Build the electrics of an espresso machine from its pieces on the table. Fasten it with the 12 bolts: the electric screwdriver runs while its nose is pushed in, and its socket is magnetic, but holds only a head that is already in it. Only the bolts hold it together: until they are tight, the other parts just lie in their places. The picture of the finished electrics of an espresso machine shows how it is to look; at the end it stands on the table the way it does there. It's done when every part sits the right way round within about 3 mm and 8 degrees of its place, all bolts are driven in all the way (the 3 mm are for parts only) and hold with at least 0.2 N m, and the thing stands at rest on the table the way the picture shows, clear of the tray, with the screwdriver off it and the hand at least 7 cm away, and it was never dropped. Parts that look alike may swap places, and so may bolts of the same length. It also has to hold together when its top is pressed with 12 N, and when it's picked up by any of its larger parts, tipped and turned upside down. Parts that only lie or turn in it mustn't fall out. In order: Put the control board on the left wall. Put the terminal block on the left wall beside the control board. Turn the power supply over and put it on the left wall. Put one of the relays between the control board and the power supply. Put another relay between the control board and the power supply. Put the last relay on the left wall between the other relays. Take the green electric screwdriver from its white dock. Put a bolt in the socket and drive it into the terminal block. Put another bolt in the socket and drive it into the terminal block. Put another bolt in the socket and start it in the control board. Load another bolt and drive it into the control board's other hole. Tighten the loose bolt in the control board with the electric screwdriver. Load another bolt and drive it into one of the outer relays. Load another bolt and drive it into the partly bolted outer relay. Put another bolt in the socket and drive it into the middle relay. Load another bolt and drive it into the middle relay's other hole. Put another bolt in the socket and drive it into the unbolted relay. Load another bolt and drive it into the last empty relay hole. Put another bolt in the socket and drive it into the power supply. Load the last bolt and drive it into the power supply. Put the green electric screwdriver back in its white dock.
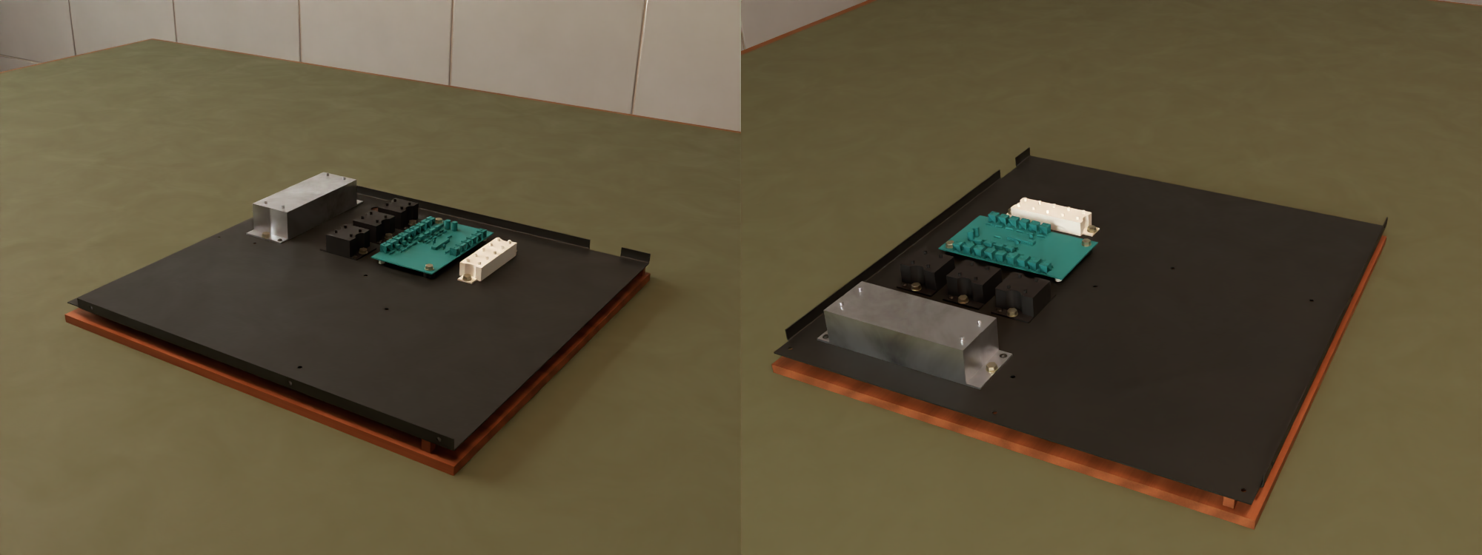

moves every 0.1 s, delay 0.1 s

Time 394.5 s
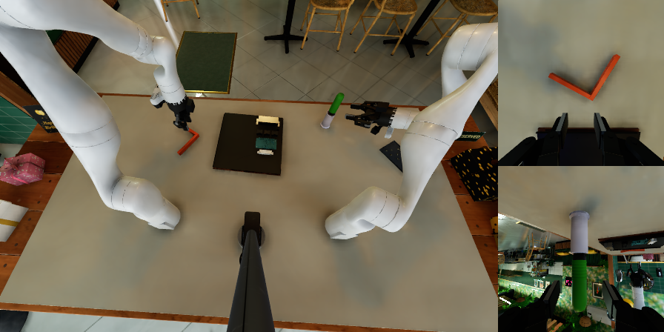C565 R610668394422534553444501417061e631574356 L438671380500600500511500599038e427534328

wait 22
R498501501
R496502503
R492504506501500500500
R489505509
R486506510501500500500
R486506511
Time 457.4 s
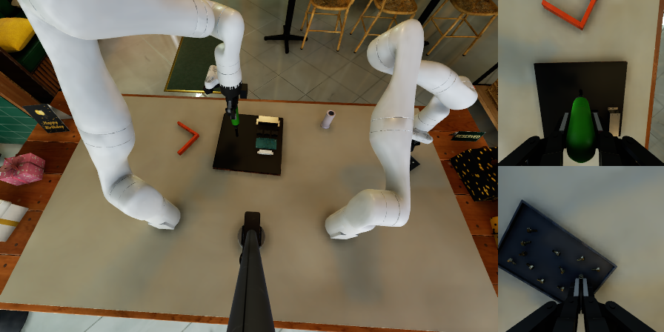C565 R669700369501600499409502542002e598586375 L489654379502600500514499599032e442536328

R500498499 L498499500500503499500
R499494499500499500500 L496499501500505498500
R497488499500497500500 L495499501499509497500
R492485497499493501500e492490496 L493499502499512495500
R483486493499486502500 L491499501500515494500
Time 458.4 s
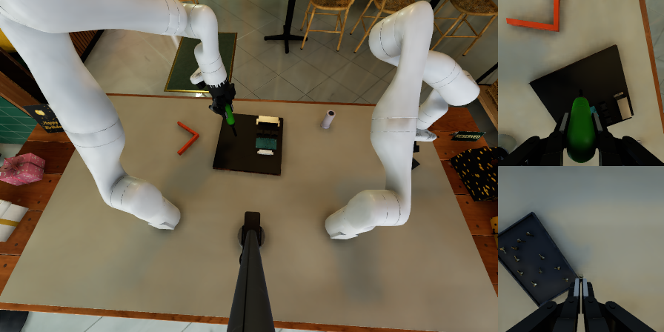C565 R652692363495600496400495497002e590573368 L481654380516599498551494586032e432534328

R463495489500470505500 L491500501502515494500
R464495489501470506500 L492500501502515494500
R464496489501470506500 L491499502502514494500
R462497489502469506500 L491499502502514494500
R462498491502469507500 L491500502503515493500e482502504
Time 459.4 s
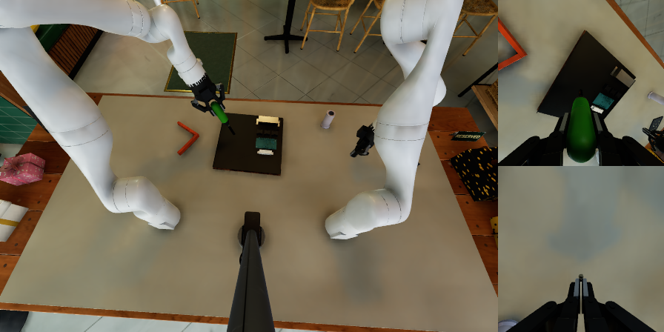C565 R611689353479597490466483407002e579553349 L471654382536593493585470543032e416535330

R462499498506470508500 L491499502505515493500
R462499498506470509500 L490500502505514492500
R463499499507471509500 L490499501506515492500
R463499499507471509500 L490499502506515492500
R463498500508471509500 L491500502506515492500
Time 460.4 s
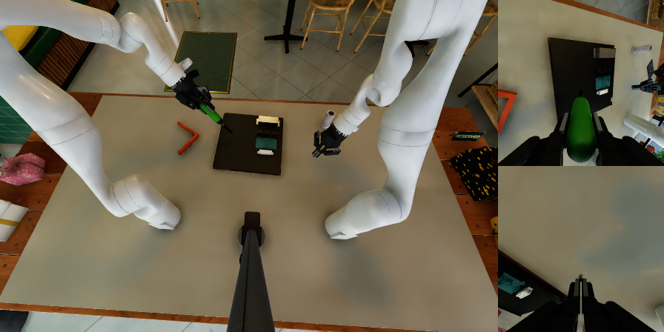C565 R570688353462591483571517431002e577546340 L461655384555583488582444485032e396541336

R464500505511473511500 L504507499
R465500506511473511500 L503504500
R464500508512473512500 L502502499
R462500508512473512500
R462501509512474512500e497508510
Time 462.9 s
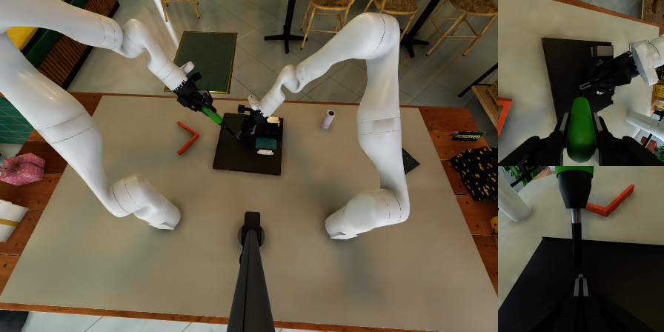C565 R492693381435569467482528594002e574576369 L463658384556582488580442482032e394543339

hold
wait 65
R499500499
R497498498
R496497497
R496496498
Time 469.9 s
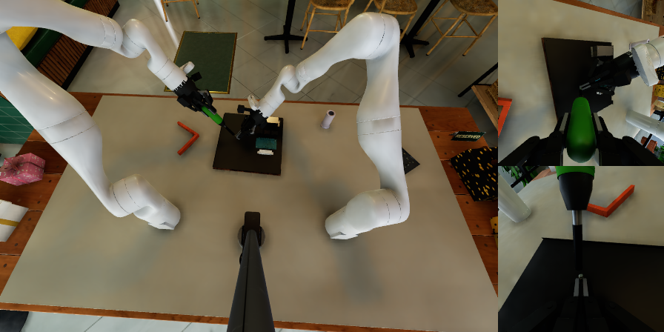C565 R491693380435568467482528594002e574575368 L463658384556582488580442482032e394543339

R497496499
R497495500
R497496500
R498498500
R499499500501501500500
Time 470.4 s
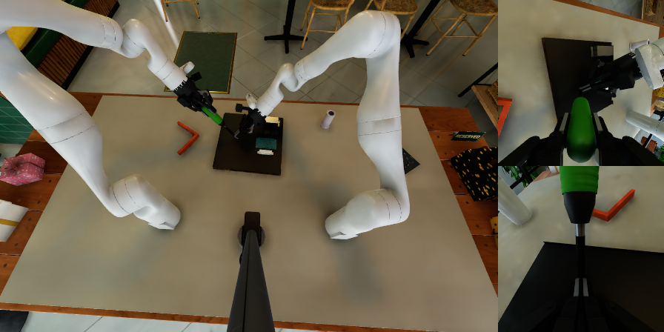C565 R490691380435569467482528594002e573574367 L463658384556582487580443482032e394543339

R499498500503504500500
R499498499504506499500
R500498500505508499500 L500500500501500499500
R500499499506508499500
R500499499506508499500
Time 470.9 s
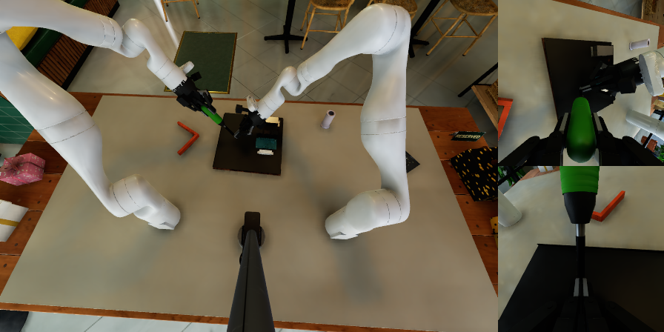C565 R490691379433571479492522597002e575569364 L462658384556582487579442481032e394543339

R500499499505508499500
R500499499505509499500 L501499500
R500499498506509499500
R500499499506508499500
R500500500505507499500
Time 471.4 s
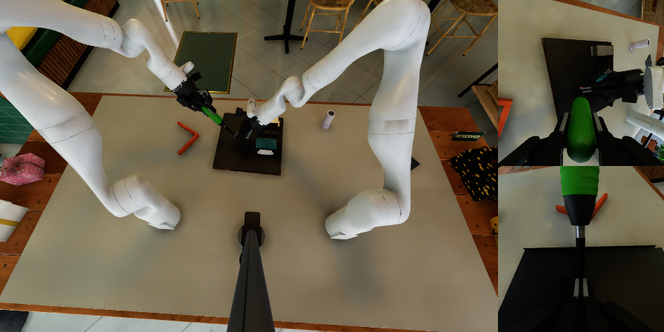C565 R489690379433574497508511599002e581565361 L462658384556582487580442481032e394543339

R500501499503506499500
R500501499503505499500
R500501498503504500500
R500500499503504500500
R501500500503505500500
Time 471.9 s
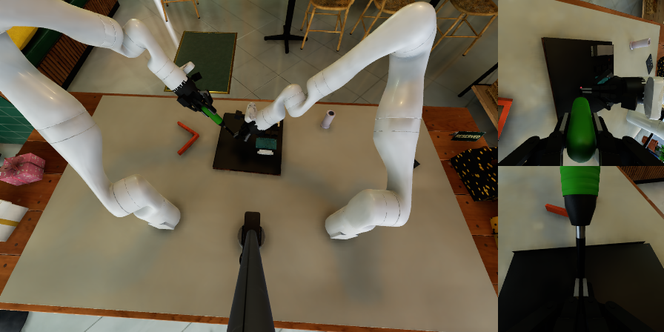C565 R489691378435576509519504598002e595573367 L463658384556582487580443481032e394543339

R500500500504506500500e516530515
R500500500504506500500
R499500501
hold
hold
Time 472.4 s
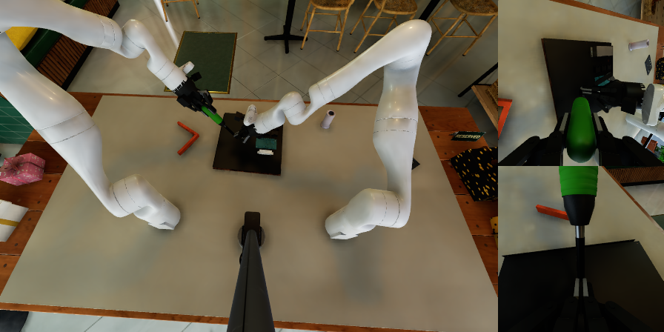C565 R489690378437575519527498596002e604586374 L463658384557582488579442481032e394543339

hold
hold
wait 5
R500500500501501500500
R500500499502504499500
R500500498504507499500
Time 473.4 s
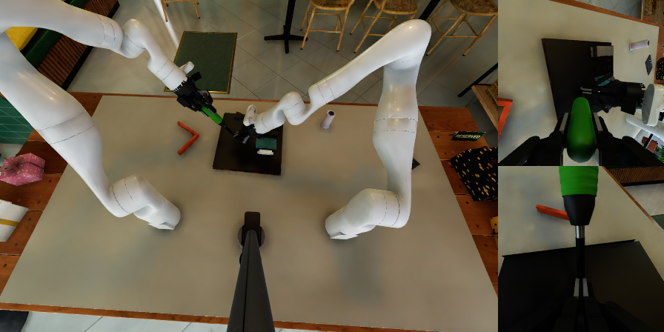C565 R489691378437575519527498596002e604586374 L463658384556582488580443481032e394543339

R500500499505508499500
R499501499506508499500
R499500499506507499500
R499500499505508498500
R499500500505508498500 L500499500501499499500
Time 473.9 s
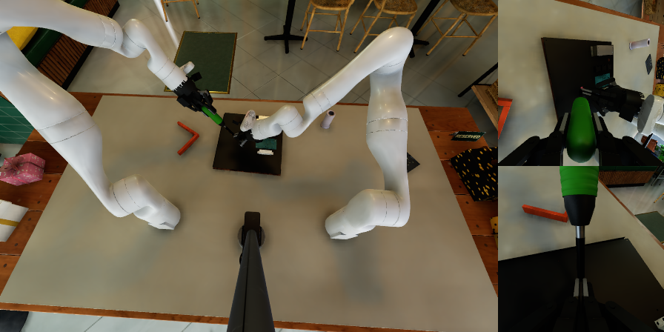C565 R489691377442574535540489591002e597592378 L463658384556582487580442481032e394543339

R499501499505508499500e472508504
R499501499505508499500
R499501499505507498500
R499500499505507498500
R499500499505508499500e466507499
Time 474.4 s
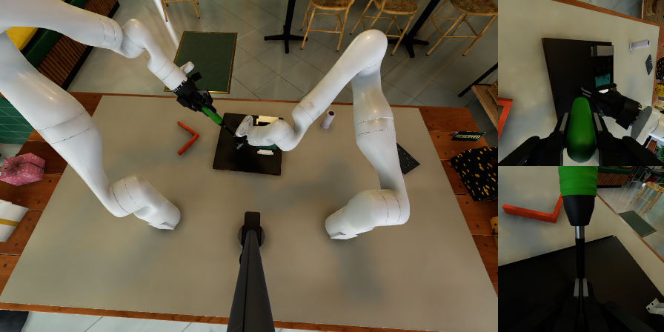C565 R489691377450571549553479583002e582594379 L463658384556582488580443481032e394543339

R499500499506508499500
R499501499506508499500
R498501499505508499500
R498501499505507498500
R499500499503504499500
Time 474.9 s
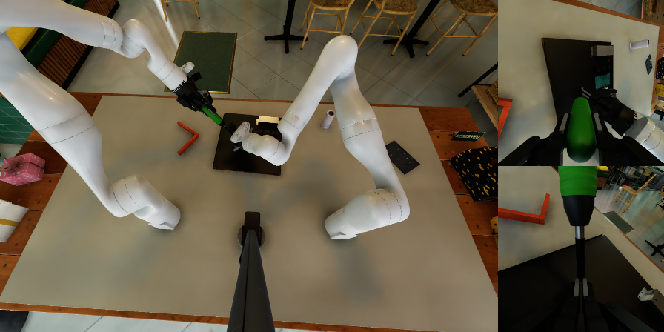C565 R488691377460567563564471571002e564597378 L463658384556582488580443481032e394543339

hold
hold
L500499501
hold
hold
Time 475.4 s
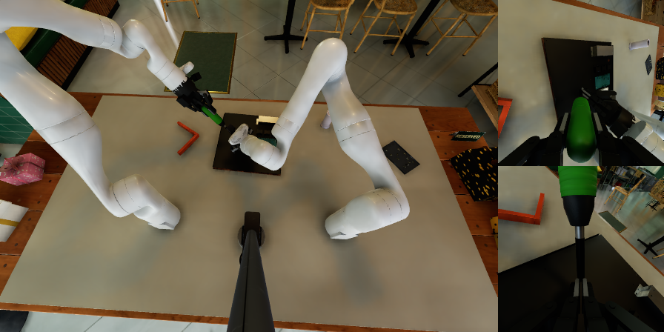C565 R488691377463565566566468568002e559598376 L463658384556582488580442481032e394543339

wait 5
R500501500
R502503500
R504505500
R506508500e502509504
R507509501
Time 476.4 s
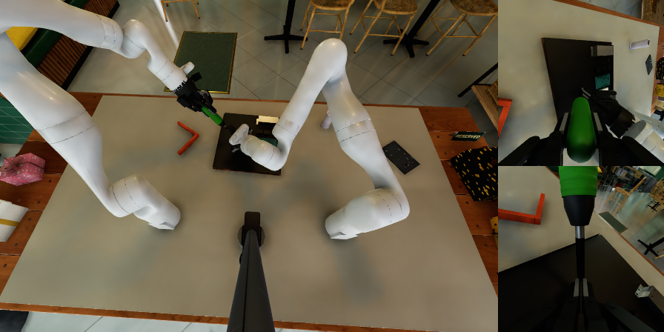C565 R488691377462565566566468568002e559599377 L463659384556582488580443481032e394543339

R505504503
R503502502
R502502501
hold
hold
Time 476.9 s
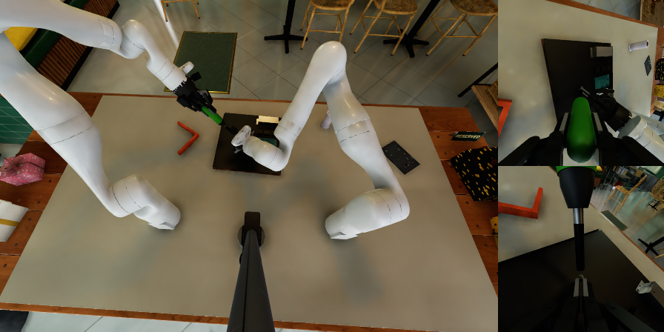C565 R490694377463565566566468568002e560601378 L463658384557582488579442481032e394543339

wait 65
R499499500
R498498500
R497496500
R497496499
R497495499
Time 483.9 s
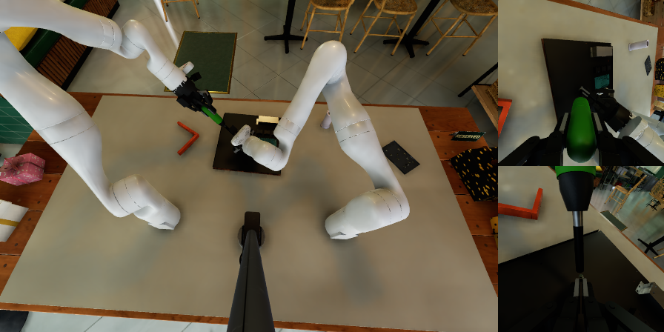C565 R490693377463565566566468568002e560600378 L463658384557582488579442481032e394543339

R497495500
R497496500
R498497500
R498498500
R499498500499499500500
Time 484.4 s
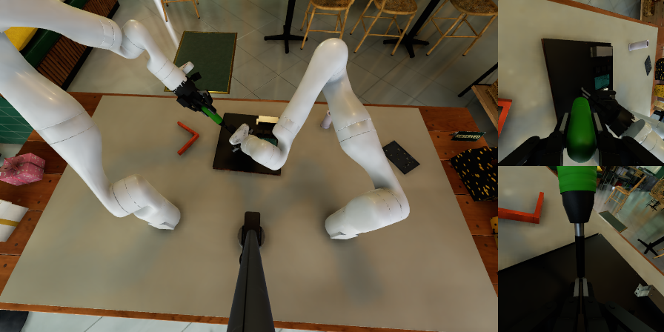C565 R489691377463565566566468568002e560598377 L463658384557582488579442481032e394543339

R500499500497496500500
R501499501496493501500e529498507
R501499501495492501500
R501500501494492501500
R501500501494492501500
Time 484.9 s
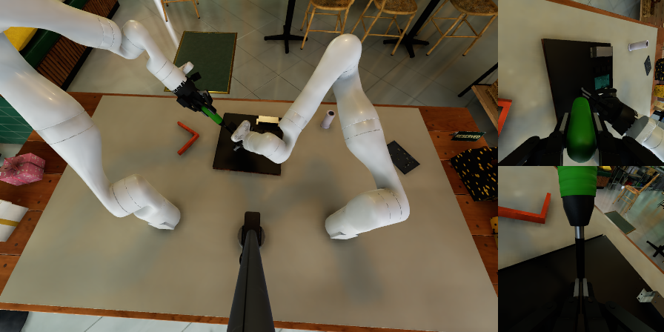C565 R489691377458568559560472575002e570596378 L463658384557581489579442481032e393543338

R501500501494492501500
R501500501494492501500
R500500501495493502500
R501500501495493502500e529500500 L500499500499501500500
R501500501495492501500
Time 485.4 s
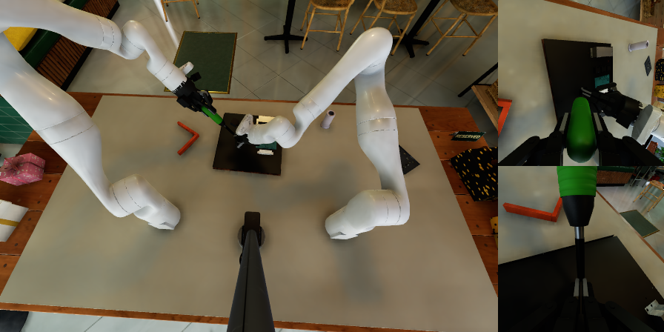C565 R489691378448573545549482585002e587593378 L463658384557582489579442481032e394543338

R501500502494492501500
R501500501494492501500
R501500501495492501500e519493495
R501500501495493501500
R501500501494493501500
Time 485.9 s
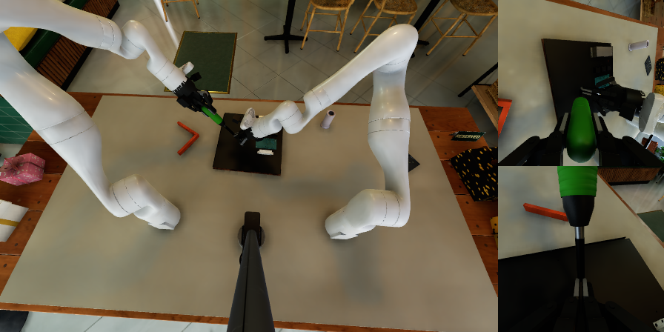C565 R489690378441576529535492593002e600589376 L463658384557582489579442481032e394543338

R501499501495493501500
hold
hold
R500500501
hold
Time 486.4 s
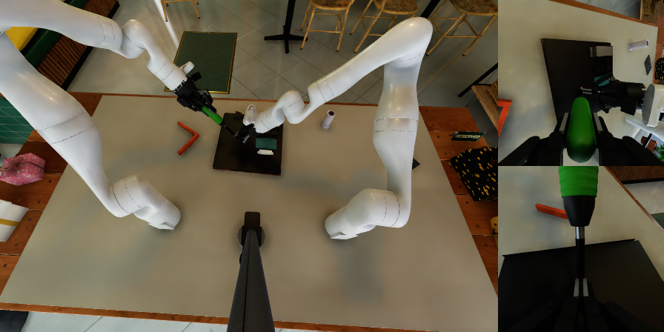C565 R489690378438576519527498596002e603584373 L463658384557581488579442481032e394543339

L500499500500500501500
hold
hold
hold
hold
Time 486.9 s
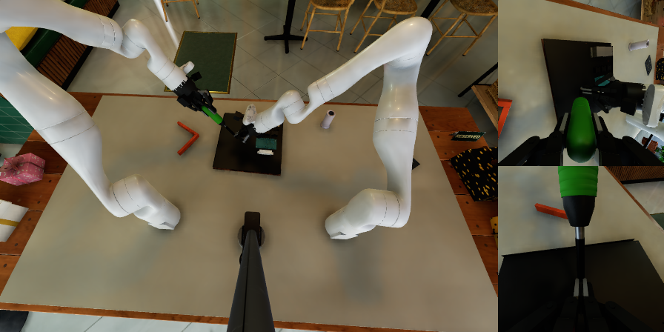C565 R489690379438576519527498596002e602584373 L463658384556582488580442481032e394543339

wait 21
R500501500500500500514
R500501500500500500503
R501500500
R502498499
R504495499e505495496 L499498500
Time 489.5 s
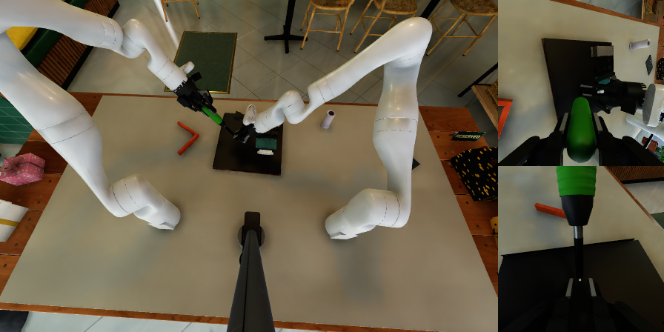C565 R490690379438576519527498596010e602584373 L463658384556582488580443481032e394543339

R507490498499499500500 L497496500
R510487497499498500500 L496493501
R512486497498497500500e504470480 L495492501
R511488496498497500500e496465476 L495492500
R509490497498497500500 L496495500
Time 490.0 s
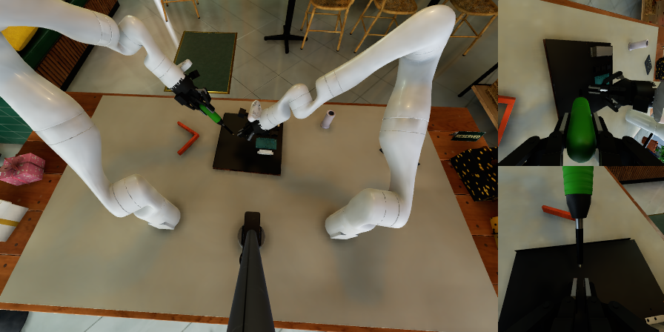C565 R495684377438577516524500597008e605574367 L461656384556582488580443481032e394542337

R506491497
R504492502e473467474
R502496500500499500500
hold
R501500500
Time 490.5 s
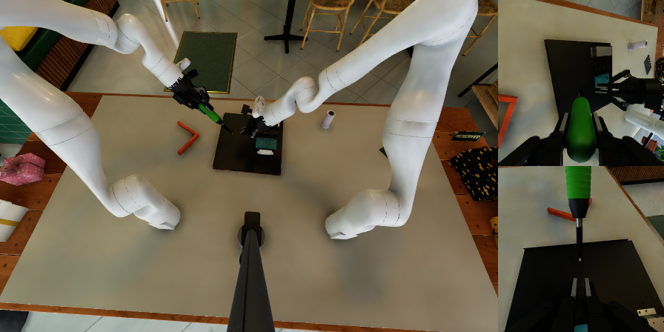C565 R497681377437577513521501598008e595557354 L460655384556582488580443481032e394542336

hold
hold
hold
hold
hold
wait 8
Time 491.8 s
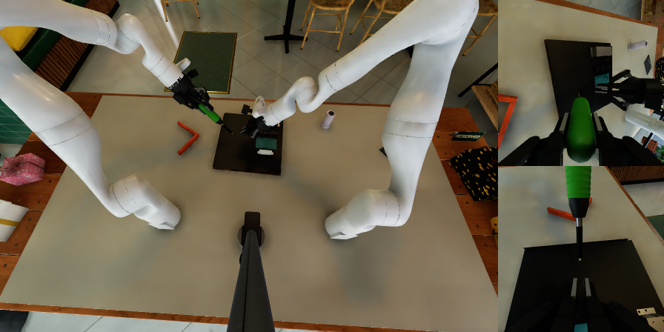C565 R497681377437577513521501598008e594556353 L460655384556582488580443481032e394542336

hold
hold
hold
hold
hold
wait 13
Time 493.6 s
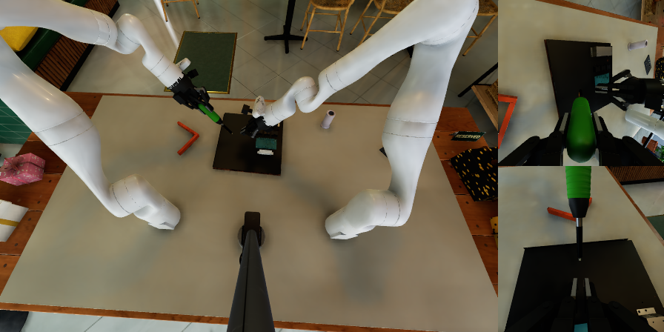C565 R497681377437577513521501598008e594556353 L460655384556582488580443481032e394542336

hold
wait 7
L501499500
R504500499499500500500 L505499499500500501500
R511501499499501499500 L512499497500500502500
R522502500498502498500 L523498493501500505500
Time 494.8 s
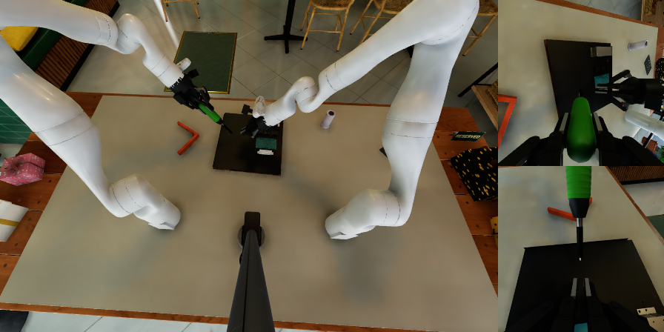C565 R498681377437577512521502598008e593555352 L461655384556582488580443481032e395541336

R533504500497503497500 L533498490502500508500
R542503499496503496500 L539498488503500510500
R549504498496504495500 L539499486503500510500
R551503498496504495500 L538498485503500510500
R551504497496504494500 L536497486502500509500
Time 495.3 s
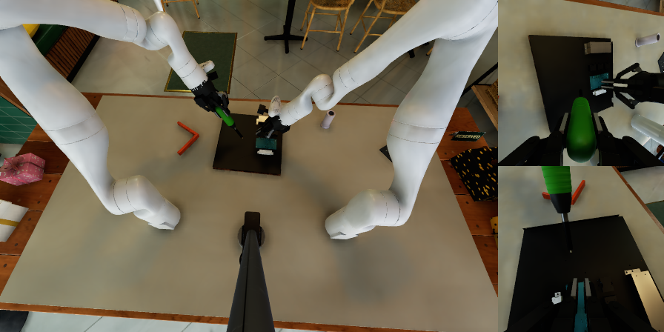C565 R517682376443581511527506596008e592548343 L478655379543590491587456480032e410537333

R550504497496505494500e499489484 L535497488502500508500
R552506497495505494500 L535498488502500509500
R553506496495504495500 L536497488503500509500
R553505497496504495500 L537497488503500509500
R553505497496505494500 L537497488502500509500
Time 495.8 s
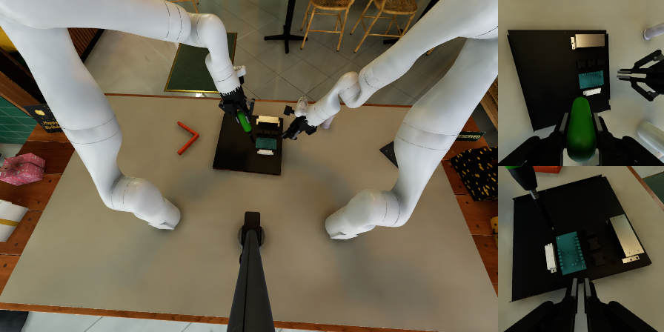C565 R545684374452587509536510593008e595543335 L498654371527596494594473478032e428536332

R552504497496505494500 L538497486502500509500
R551504496496505494500e502497495 L541497486503501509500
R552504496496505494500 L542497486503501510500
R552504495497504494500 L537500488502500509500
R553505496497505494500 L529503490502500507500
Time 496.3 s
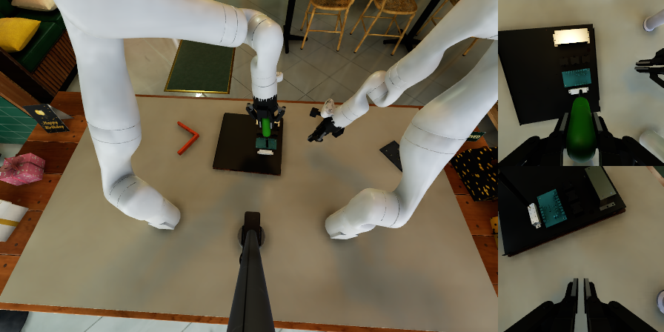C565 R573686371461592507546512588008e599541331 L519652364509600499597491477032e449540334

R551505494496505494500 L517504494501500504500
R552505493496505494500 L508503497
R553504493497505494500e507502502
R553504492497505494500 L500500500500500500500
R552504492497505494500
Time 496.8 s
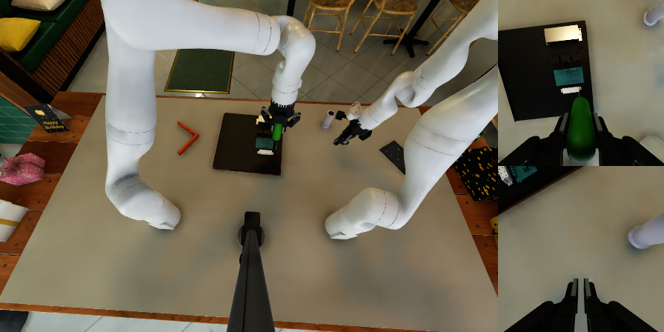C565 R602688367471596505555512583008e605542331 L527654361502600500597498477032e460544335

R552505491497505494500
R552504491498505494500
R552503491498505494500
R552502490498505494500e509506505
R551502489498506494500
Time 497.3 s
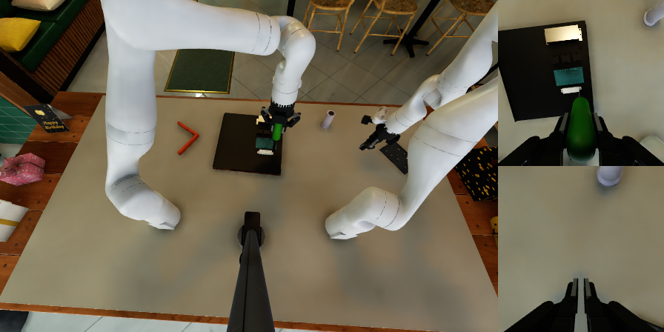C565 R630690362482598503564510576008e612544332 L527654361502600501597499477032e460544334

R551502489498506493500
R551502488497505493500
R550503488498505494500
R549505488498505495500
R542508490499504495500
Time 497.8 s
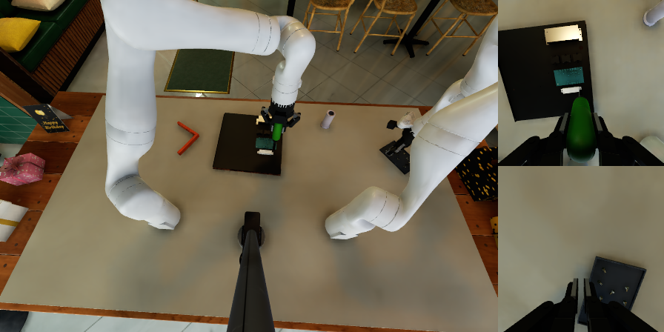C565 R658691355493600500572505569008e620548334 L527654361502600501597499477032e460544334

R532509492499503496500
R519509495500502497500
R509506499500501498500
hold
R500501500
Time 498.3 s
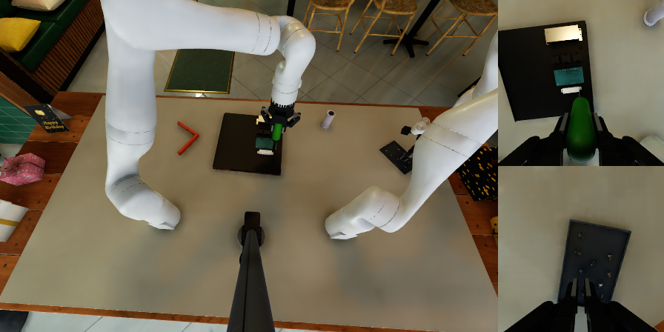C565 R672695351498600499576502565008e627553336 L527654361502600500597499477032e460544334

hold
hold
hold
hold
hold
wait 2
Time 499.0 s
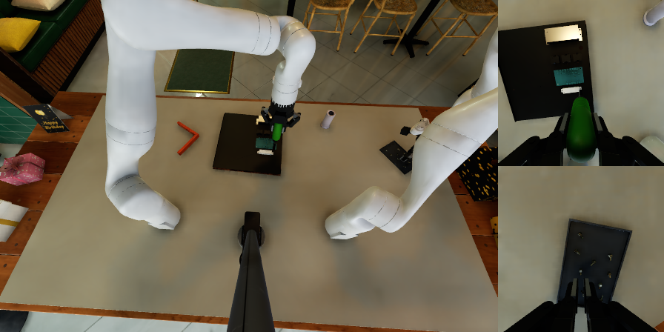C565 R672696351499600499576502565008e627553336 L527654361502600500597499477032e460544334

hold
hold
hold
hold
hold
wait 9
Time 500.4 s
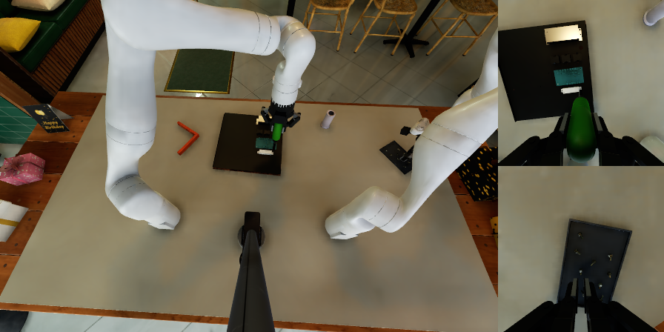C565 R672695351499600499576502565008e627553336 L527654361502600500597499477032e460544334

hold
hold
hold
hold
hold
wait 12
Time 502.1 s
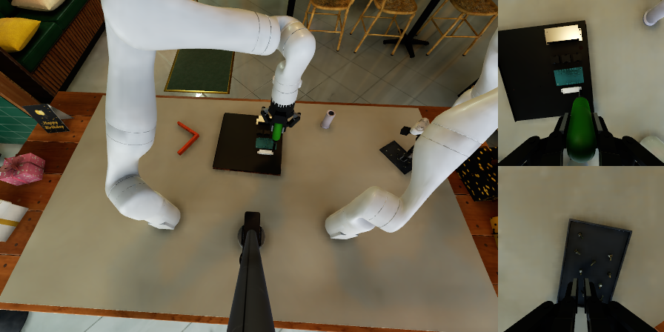C565 R672695351499600499576502565008e627553336 L527654361502600500597499477032e460544334

hold
hold
hold
hold
hold
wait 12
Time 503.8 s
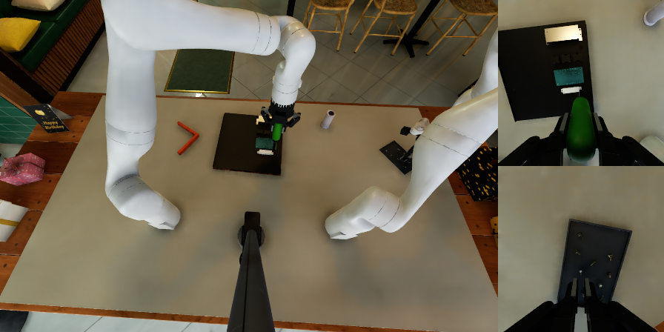C565 R672695351499600499576502565008e627553336 L527654361502600500597499477032e460544334

hold
hold
hold
hold
hold
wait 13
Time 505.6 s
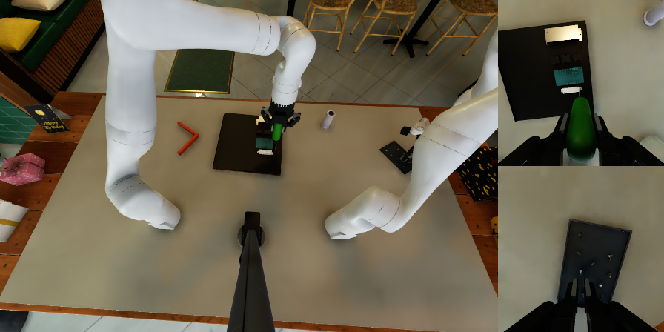C565 R672695351499600499576502565008e627553336 L527654361502600500597499477032e460544334

hold
hold
hold
hold
hold
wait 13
